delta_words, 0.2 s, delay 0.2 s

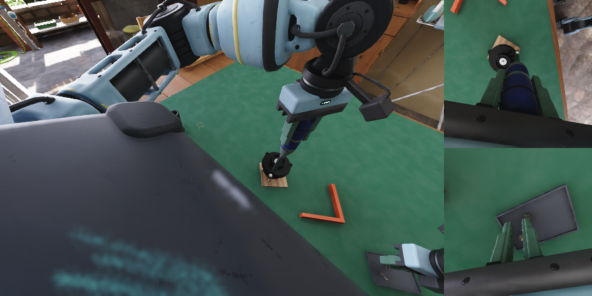R 458 530 -9, -5 100 5, 92 7 -40, 14. L 164 275 224, 2 100 -6, -96 0 -27, 37. Head 45 55. Camera 568, 0 82 57, 100 0 0

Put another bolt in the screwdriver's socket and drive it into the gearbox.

R right 11 down 4 near 13 tipnear 3 cw 4 tipright 2 L up 1 close 10
